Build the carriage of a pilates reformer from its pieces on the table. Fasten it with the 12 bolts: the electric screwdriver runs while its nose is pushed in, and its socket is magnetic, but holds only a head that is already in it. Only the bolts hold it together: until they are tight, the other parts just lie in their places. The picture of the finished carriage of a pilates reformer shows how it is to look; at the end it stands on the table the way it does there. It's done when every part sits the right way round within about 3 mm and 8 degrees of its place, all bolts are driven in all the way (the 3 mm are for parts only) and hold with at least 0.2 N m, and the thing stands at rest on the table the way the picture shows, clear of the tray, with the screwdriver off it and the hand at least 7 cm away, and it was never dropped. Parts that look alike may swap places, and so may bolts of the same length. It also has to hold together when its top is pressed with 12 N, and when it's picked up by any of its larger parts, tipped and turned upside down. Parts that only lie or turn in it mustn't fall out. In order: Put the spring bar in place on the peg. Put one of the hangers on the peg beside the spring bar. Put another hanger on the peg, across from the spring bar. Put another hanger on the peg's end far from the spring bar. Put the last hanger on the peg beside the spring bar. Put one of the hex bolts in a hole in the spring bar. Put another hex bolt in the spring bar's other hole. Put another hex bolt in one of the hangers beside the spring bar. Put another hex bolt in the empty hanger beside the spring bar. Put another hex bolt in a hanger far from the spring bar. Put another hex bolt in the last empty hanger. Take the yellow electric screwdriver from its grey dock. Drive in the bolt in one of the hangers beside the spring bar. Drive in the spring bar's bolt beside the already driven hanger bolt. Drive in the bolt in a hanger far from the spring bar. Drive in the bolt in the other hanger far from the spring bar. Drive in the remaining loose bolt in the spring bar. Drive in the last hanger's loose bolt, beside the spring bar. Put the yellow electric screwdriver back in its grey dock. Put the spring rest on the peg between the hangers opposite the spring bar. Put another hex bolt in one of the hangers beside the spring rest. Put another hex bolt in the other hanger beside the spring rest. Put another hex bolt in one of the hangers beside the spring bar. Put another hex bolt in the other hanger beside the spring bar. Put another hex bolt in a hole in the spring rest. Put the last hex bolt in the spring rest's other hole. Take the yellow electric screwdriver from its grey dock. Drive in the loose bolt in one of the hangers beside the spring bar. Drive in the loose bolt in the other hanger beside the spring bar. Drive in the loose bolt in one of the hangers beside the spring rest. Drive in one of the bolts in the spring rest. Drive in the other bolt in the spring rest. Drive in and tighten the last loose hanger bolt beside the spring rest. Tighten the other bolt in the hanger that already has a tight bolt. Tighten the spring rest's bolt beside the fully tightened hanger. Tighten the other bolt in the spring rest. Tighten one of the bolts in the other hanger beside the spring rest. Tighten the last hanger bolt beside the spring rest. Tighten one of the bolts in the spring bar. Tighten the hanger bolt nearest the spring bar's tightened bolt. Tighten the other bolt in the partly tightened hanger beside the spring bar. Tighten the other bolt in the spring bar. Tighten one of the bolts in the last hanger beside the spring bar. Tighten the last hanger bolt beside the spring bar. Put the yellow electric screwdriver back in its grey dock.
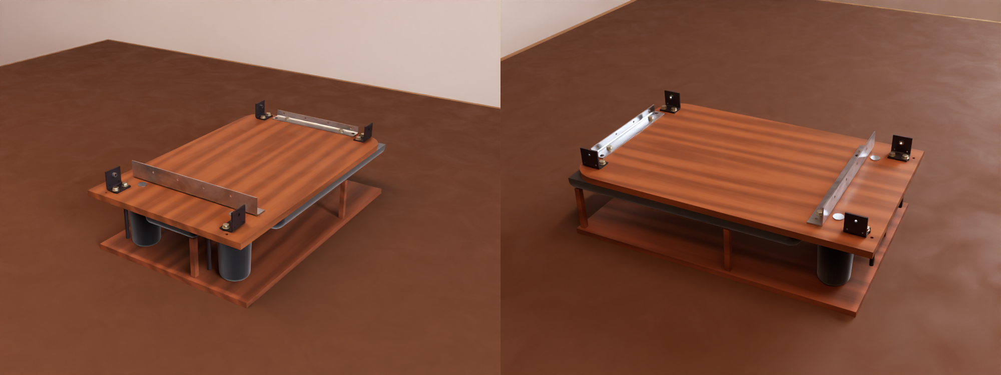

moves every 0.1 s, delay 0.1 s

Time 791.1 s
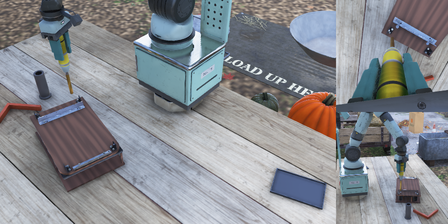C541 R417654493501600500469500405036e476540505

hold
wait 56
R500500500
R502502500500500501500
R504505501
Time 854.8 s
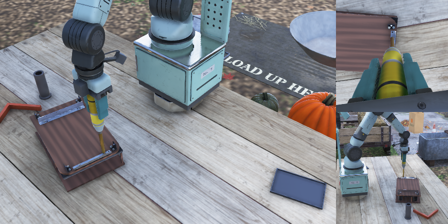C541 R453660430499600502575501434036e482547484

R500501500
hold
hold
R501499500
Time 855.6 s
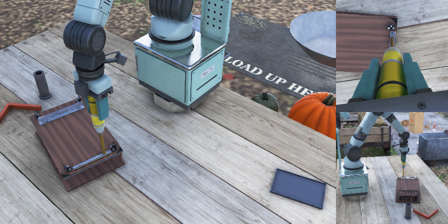C541 R453662431500600501575501434036e481547484

R500504500
R500504500
hold
hold
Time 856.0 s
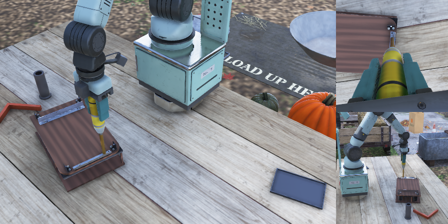C541 R453662431500600501575501434036e481547483

hold
hold
hold
R499503500
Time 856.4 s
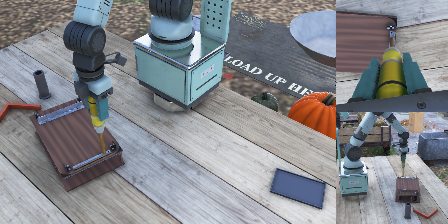C541 R453662431500600501575501434036e481547483

hold
R500503499
hold
R500504500
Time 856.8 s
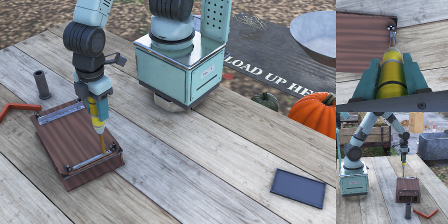C541 R453663431500600501575501434036e481547483

hold
R500503500
R500501500
R500500500
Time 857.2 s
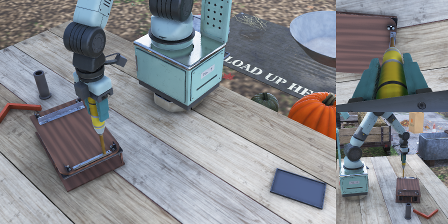C541 R453663431500600501575501434036e481547483

R500499500
R500499500
hold
hold
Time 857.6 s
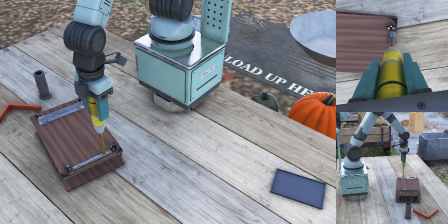C541 R453662431500600501575501434036e481547483

hold
hold
hold
hold
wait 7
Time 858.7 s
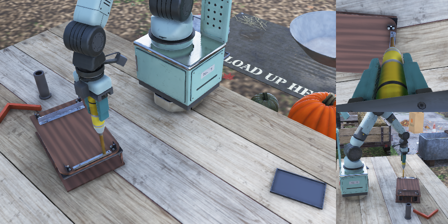C541 R453662431500600501575501434036e481547483

hold
hold
hold
hold
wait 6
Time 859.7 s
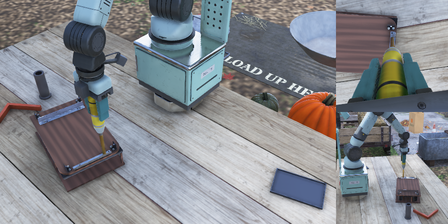C541 R453662431500600501575501434036e481547483

hold
hold
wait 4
R500499500
R500497500
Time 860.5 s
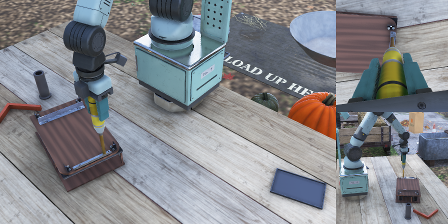C541 R453662431500600501575501434036e481547483

R500495500
R500492500
R500490501
R500490503
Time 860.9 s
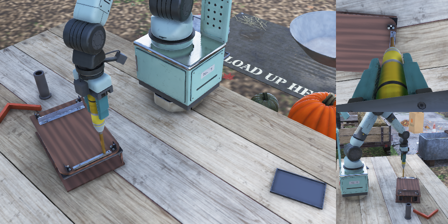C541 R453660431499600501575501434036e482547484

R501492506
R502494509
R503497511
R503501510
